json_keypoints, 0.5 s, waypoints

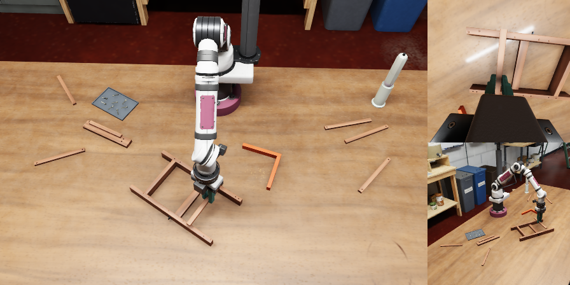R 431 -7 64, 1 -1 -100, -53 -85 0, 12. Camera 903 62 1084, -55 -5 -84, -6 100 -3
{"arm": {"points": [429.8, -5.6, 184.2, 439.3, 7.1, 64.2, 422.3, -20.3, 64.3]}}

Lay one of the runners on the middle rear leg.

{"arm": {"points": [430.1, -7.5, 172.5, 438.6, 4.0, 52.4, 423.3, -20.3, 52.5]}}
